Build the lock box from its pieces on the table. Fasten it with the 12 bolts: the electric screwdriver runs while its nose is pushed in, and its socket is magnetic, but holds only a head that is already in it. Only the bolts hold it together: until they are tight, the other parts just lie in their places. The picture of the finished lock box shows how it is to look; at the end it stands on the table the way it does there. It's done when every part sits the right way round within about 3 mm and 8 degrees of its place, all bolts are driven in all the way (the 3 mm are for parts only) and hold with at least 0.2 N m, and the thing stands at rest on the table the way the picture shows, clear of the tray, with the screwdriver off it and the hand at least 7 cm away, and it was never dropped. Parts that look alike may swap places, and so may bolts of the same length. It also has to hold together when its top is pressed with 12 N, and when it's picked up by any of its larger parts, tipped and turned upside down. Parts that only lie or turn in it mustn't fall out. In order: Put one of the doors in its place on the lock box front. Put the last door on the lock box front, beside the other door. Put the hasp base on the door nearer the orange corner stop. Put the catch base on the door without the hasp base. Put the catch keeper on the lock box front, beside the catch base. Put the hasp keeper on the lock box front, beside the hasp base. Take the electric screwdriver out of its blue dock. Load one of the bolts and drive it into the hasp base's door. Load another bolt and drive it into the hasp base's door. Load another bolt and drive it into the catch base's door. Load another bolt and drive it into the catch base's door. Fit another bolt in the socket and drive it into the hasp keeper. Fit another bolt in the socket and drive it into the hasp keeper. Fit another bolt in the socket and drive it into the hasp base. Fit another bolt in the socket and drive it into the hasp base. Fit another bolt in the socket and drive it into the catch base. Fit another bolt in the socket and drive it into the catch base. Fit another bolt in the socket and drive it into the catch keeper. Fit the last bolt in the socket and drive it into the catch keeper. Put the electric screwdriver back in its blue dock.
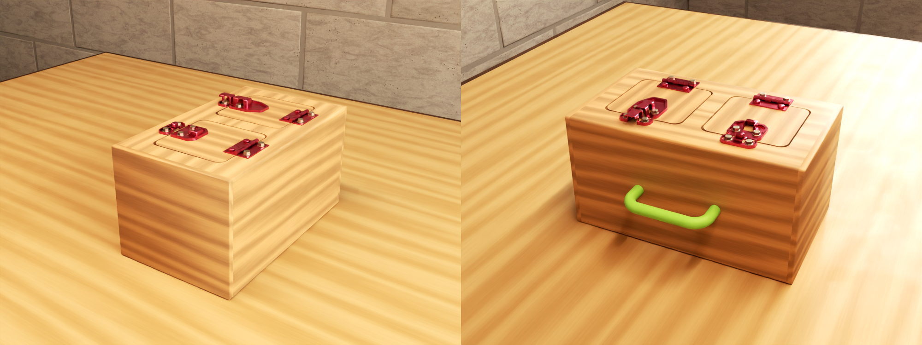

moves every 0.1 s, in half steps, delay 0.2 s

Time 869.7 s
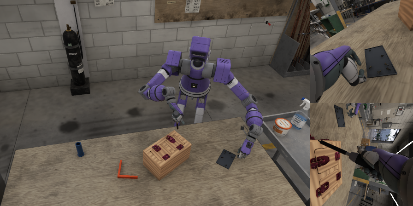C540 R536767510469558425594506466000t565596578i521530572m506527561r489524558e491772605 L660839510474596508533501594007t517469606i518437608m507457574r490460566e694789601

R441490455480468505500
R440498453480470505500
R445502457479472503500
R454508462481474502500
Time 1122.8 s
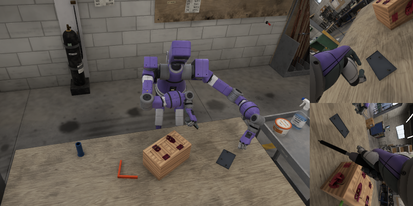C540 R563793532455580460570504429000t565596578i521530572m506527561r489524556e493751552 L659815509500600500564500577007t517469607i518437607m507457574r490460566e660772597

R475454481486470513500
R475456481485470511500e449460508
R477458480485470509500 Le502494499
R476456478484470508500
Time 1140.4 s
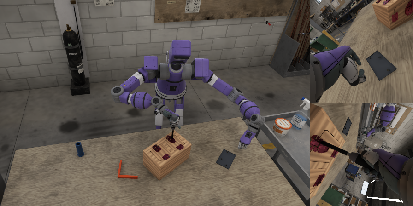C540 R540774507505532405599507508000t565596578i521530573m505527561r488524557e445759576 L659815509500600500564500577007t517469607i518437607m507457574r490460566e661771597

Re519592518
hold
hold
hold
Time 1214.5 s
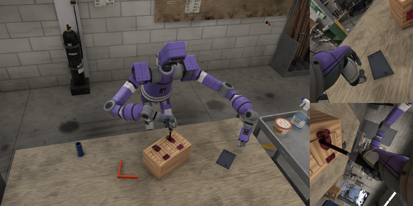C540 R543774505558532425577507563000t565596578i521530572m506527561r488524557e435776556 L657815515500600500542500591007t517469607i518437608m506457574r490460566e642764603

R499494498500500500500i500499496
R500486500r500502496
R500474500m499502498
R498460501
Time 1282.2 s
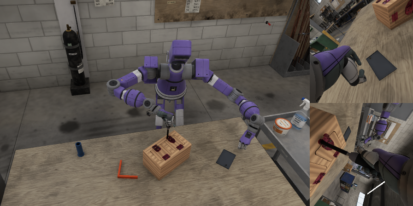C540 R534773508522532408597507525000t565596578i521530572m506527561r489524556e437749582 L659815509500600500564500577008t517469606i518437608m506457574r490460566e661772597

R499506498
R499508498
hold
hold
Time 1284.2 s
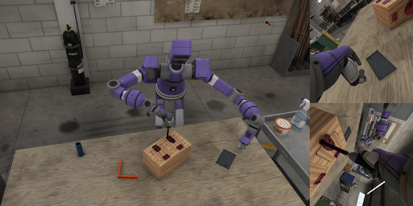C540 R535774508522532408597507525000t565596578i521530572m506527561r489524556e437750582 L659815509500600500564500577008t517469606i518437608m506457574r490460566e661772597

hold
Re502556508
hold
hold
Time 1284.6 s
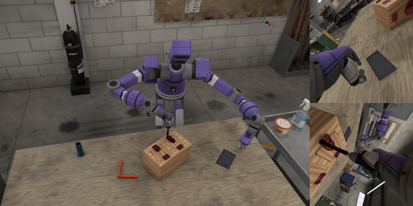C540 R535774508522532408597507525000t565596578i521530572m506527561r489524556e438754582 L659815509500600500564500577008t517469606i518437608m506457574r490460566e661772597

hold
hold
hold
hold
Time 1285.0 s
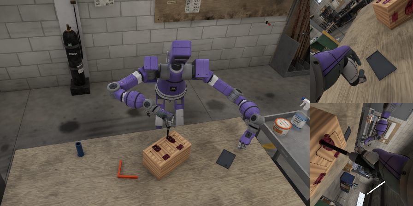C540 R535774508522532408597507525000t565596578i521530572m506527561r489524556e438756583 L659815509501600500564500577008t517469606i518437608m506457574r490460566e661772597

hold
hold
hold
hold
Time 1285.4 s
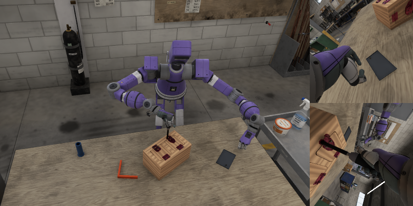C540 R535774508522532408597507525000t565596578i521530572m506527561r489524556e438756583 L659815509500600500564500577008t517469606i518437608m506457574r490460566e661772597

hold
hold
hold
hold
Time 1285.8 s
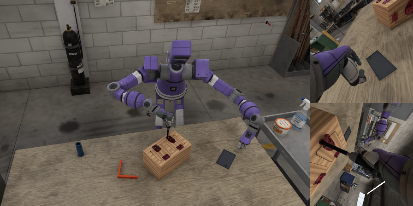C540 R535774508522532408597507525000t565596578i521530572m506527561r489524556e438756583 L659815509500600500564500577008t517469606i518437608m506457574r490460566e661772597

hold
hold
hold
hold
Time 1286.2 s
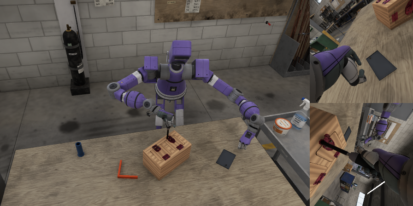C540 R535774508522532408597507525000t565596578i521530572m506527561r489524556e438756583 L659815509500600500564500577008t517469606i518437608m506457574r490460566e661772597

hold
hold
hold
hold
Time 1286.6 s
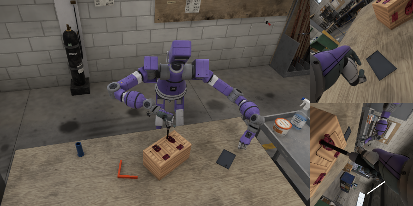C540 R535774508522532408597507525000t565596578i521530572m506527561r489524556e438756583 L659815509500600500564500577008t517469606i518437608m506457574r490460566e661772597

hold
hold
hold
hold
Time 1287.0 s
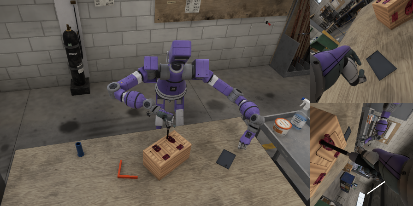C540 R535774508522532408597507525000t565596578i521530572m506527561r489524556e438756583 L659815509500600500564500577008t517469606i518437608m506457574r490460566e661772597

hold
hold
hold
hold
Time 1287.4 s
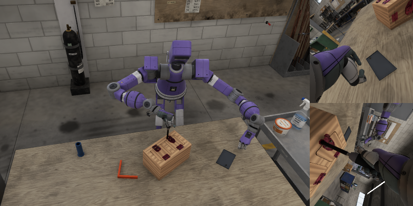C540 R535774508522532408597507525000t565596578i521530572m506527561r489524556e438756583 L659815509500600500564500577008t517469606i518437608m506457574r490460566e661772597

hold
hold
hold
hold
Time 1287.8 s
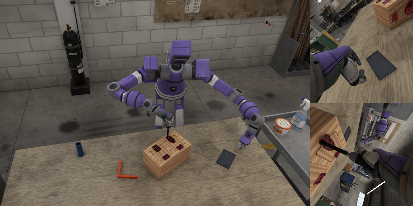C540 R535774508522532408597507525000t565596578i521530572m506527561r489524556e438756583 L659815509500600500564500577008t517469606i518437608m506457574r490460566e661772597

hold
hold
hold
hold
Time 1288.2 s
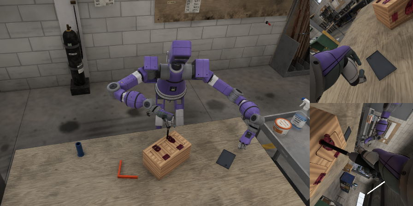C540 R535774508522532408597507525000t565596578i521530572m506527561r489524556e438756583 L659815509500600500564500577008t517469606i518437608m506457574r490460566e661772597

hold
hold
hold
hold
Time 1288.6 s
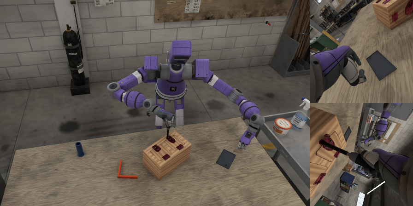C540 R535774508522532408597507525000t565596578i521530572m506527561r489524556e438756583 L659815509500600500564500577008t517469606i518437608m506457574r490460566e661772597

hold
hold
hold
hold
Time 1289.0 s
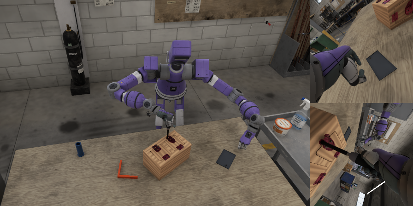C540 R535774508522532408597507525000t565596578i521530572m506527561r489524556e438756583 L659815509500600500564500577008t517469606i518437608m506457574r490460566e661772597

hold
hold
hold
hold
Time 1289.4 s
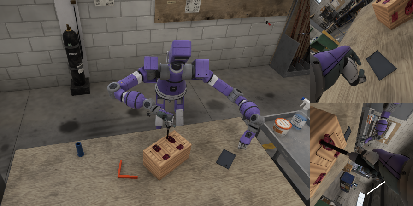C540 R535774508522532408597507525000t565596578i521530572m506527561r489524556e438756583 L659815509500600500564500577008t517469606i518437608m506457574r490460566e661772597

hold
hold
hold
hold
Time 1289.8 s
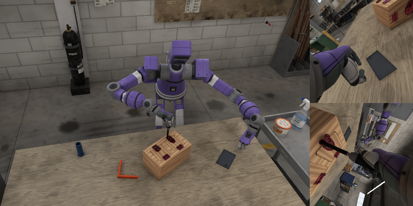C540 R535774508522532408597507525000t565596578i521530572m506527561r489524556e438756583 L659815509500600500564500577008t517469606i518437608m506457574r490460566e661772597

hold
R499504498
R499500498i500499496m499503498r500502495
R499496498500500500500
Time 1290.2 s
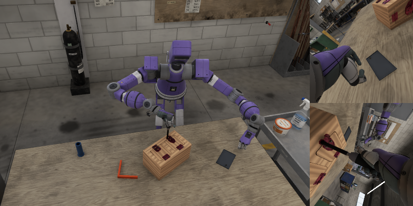C540 R535774508522532408597507525000t565596578i521530572m506527561r489524556e438756583 L659815509500600500564500577008t517469606i518437608m506457574r490460566e661772597

R500490500r500502496
R500480500
R499466503i501500496
R499464503
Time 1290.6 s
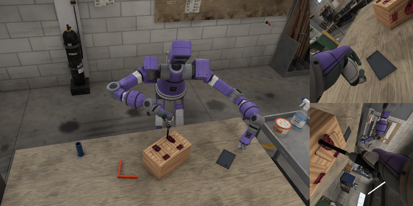C540 R535771508522532408596507525000t565596578i521530572m506527561r489524557e438755582 L659815509500600500564499577008t517469606i518437608m506457574r490460566e661772597

R501470502m500502498
R500480500r500502496
R500490500
hold
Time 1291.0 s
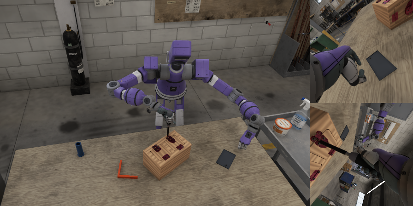C540 R535765508522531408597507525000t565596578i521530573m506527562r489524557e437752582 L659815509500600500564500577008t517469606i518437608m506457574r490460566e661772597

Ri500500497
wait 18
L497502499500496500500
L497504499500492500500
L494508496500486500500
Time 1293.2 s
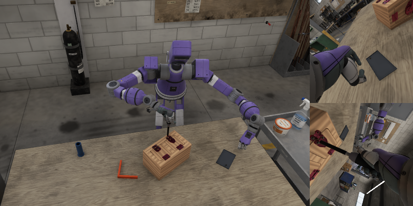C540 R535765508522531408597507525000t565596578i521530573m506527562r489524557e437751582 L659815509500600500564500577008t517469606i518437608m506457574r490460566e661772597

L491510495500480500500
L488516492500474500500
L487518491500468500500
L482520491500466500500
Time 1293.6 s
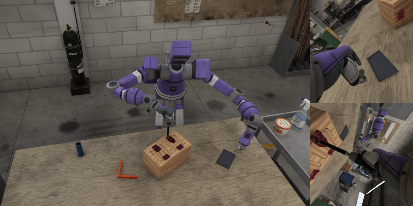C540 R535765508522531408597507525000t565596578i521530573m506527562r489524557e437751582 L657817508500600500554499584008t517469606i518437608m506457574r490460566e662773599

L482520491498466501500
L482520491498464501500
L480520490500464500500
L480520490500464500500
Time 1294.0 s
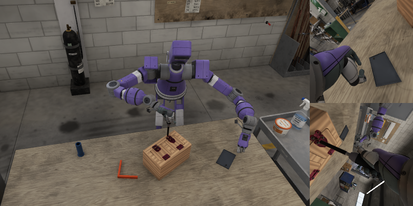C540 R535765508522531408597507525000t565596578i521530573m506527562r489524557e437751582 L653822506500600500531500595008t517469606i518437608m506457574r490460566e662776602

L482520489499464498500
L482520491499464498500
L481522491500464500500
L481522491498464501500
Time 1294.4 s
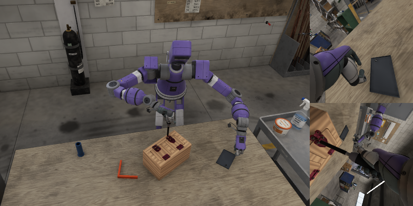C540 R535765508522531408597507525000t565596578i521530573m506527562r489524557e437751582 L649826503501600500504500600008t517469606i518437608m506457574r490460566e660779602

L482520491500464500500
L482520489500464500500
L482518489497464499500
L480520490499464498500
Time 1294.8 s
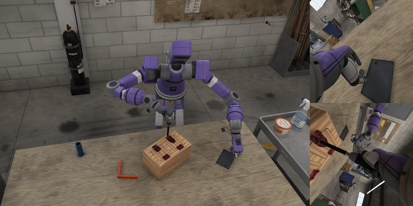C540 R535765508522531408597507525000t565596578i521530573m506527562r489524557e437751582 L645830501500600500477500597008t517469606i518437608m506457574r490460566e655785599

L482520491500464500500
L482520491500466500500
L482520491499466498500
L484518490499470498500
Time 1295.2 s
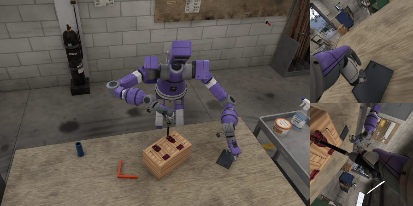C540 R535765508522531408597507525000t565596578i521530573m506527562r489524557e437751582 L641835499500600499452501587008t517469606i518437608m506457574r490460566e648790594

L488512492500476500500e476506478
L491510495502484499500
L495506498502490499500
L497504499500494500500
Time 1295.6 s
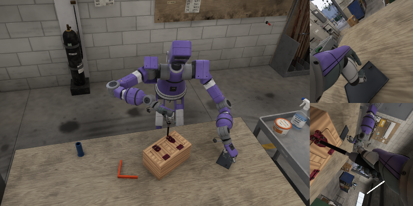C540 R535765508522531408597507525000t565596578i521530573m506527562r489524557e437751582 L638838497501600499435501576008t517469606i518437608m506457574r490460566e642793590

hold
hold
hold
hold
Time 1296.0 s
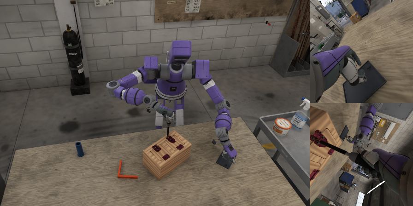C540 R535765508522531408597507525000t565596578i521530573m506527562r489524557e437751582 L638839497501600499432501573008t517469606i518437608m506457574r490460566e641793589

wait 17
L499502498
L497506495
L495514489
L493522485500498500500
L492526484
L494524487
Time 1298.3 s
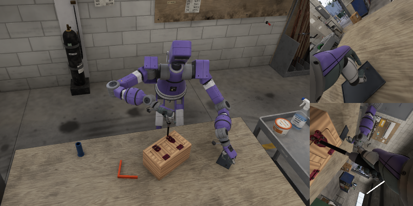C540 R535765508522531408597507525000t565596578i521530573m506527562r489524557e437751582 L637841495501600500432501573008t517469606i518437608m506457574r490460566e638794587

L497520493
L499516498
L500512500
L498508501
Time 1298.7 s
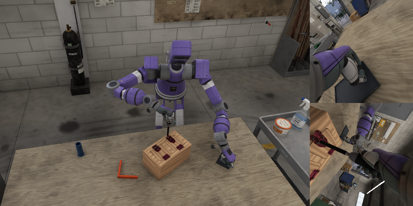C540 R535765508522531408597507525000t565596578i521530573m506527562r489524557e437751582 L636846493501600500431501573008t517469606i518437608m506457574r490460566e636794586

hold
hold
hold
hold
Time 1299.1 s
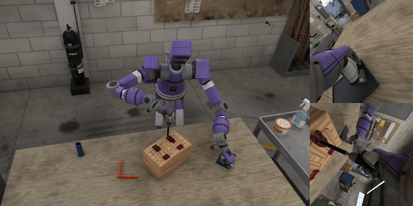C540 R535765508522531408597507525000t565596578i521530573m506527562r489524557e437751582 L636847493501600499431501573008t517469606i518437608m506457574r490460566e635795586

L502500499500498500500
hold
L500500500
L500502500
L500504500
hold
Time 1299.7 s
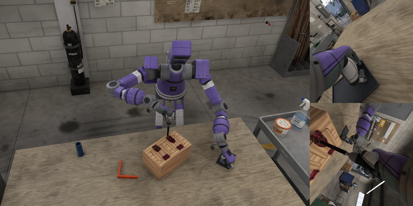C540 R535765508522531408597507525000t565596578i521530573m506527562r489524557e437751582 L636848493501600499431501572008t517469606i518437608m506457574r490460566e635795586

L498504501
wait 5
Le485516505
Li500501500
hold
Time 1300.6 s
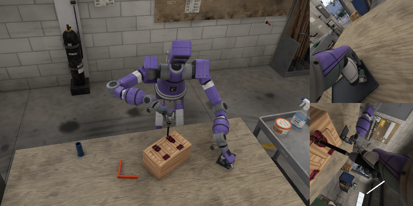C540 R535765508522531408597507525000t565596578i521530573m506527562r489524557e437752582 L636848493501600499431502572007t517469606i518437608m506457574r490460566e634796586

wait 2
Lt500498500
L501504502t500497499i500502499r500500499
Lt501496498i501504498m500500497r500500497
hold
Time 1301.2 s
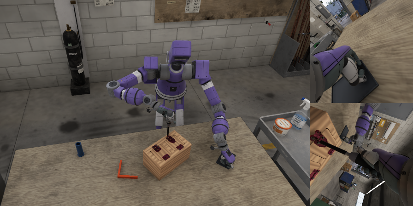C540 R535765508522531408597507525000t565596578i521530573m506527562r489524557e437752582 L636848493501600499431502572005t517468606i518438607m506457574r490460566e633797586

Lt500498499m500500497r500500497
Li500502500m500500497r500500497
Lt500499500i500502500m500500497
Lt500499500i500502500m500500497r500500497
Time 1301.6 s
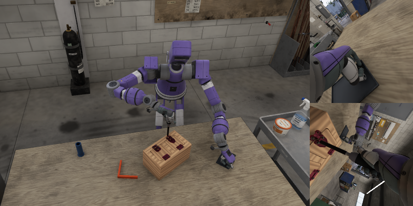C540 R535765508522531408597507525000t565596578i521530573m506527562r489524557e437752582 L636848493501600499431502572001t518465605i519441606m506457570r490460562e633797586

Li500502500m500500497r500500497
Lt500498500i500502500m500500497r500499498
Li500502500r500499498
Lt500498500i500502500m500499498
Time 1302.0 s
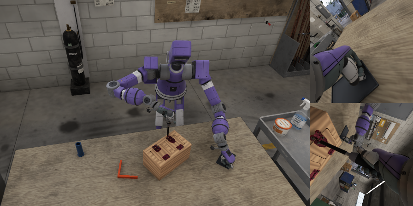C540 R535765508522531408597507525000t565596578i521530573m506527562r489524557e437752582 L636848493501600499431502572000t518463605i519442606m506457566r490459558e633797586

Lt500499500r500499499
Lt500499500i500502500
Lt500499500i500502500
Lt500498500i500503500
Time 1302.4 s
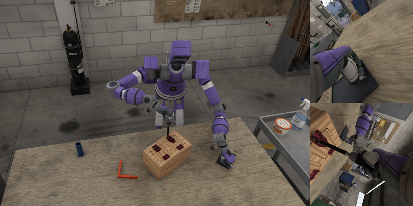C540 R535765508522531408597507525000t565596578i521530573m506527562r489524557e437752582 L636848493501600499431502572000t518462605i519443606m506456564r490458557e633797586

hold
hold
Lt500498499i500502499
hold
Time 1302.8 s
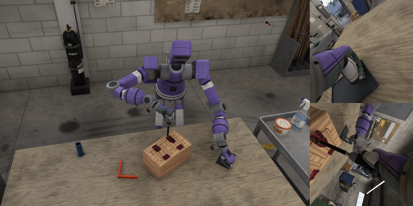C540 R535765508522531408597507525000t565596578i521530573m506527562r489524557e437752582 L636848493501600499431502572000t518461605i519445606m506456564r490458557e633797586

hold
hold
hold
hold
